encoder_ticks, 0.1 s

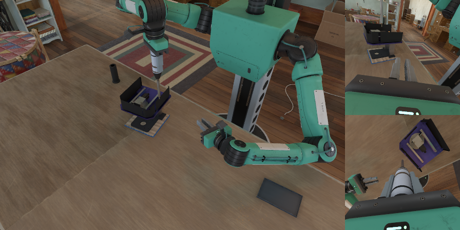R joints 114 32 -88 96 -68 102 87, 553 -123 372, 0 1 -100, -34 -94 -1, 36. L joints 41 37 -40 97 129 -76 110, 523 80 177, -33 -93 -16, -94 34 0, 12. Torso joints 553. Base. Camera 1095 444 883, -52 -48 -70, -66 75 -2
3347,2417,1046,3142,1280,3204,3032,36,2516,2466,1595,3157,3513,1183,3300,12,553,0,0,2048

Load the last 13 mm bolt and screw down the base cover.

3319,2456,1034,3160,1249,3188,3003,26,2515,2466,1595,3158,3513,1183,3299,12,554,0,0,2048
